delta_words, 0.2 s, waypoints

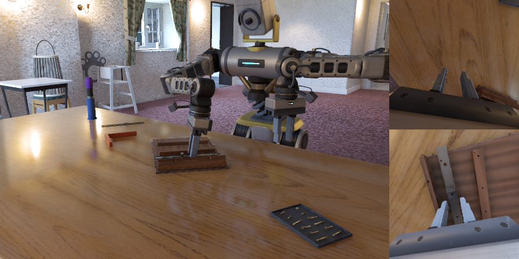R -7 346 1014, -16 99 -3, -18 0 98, 29. L 262 279 948, 0 100 0, -92 0 -38, 32. Base. Camera 1151, 0 26 97, 100 0 0

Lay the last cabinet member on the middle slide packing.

R left 1 up 9
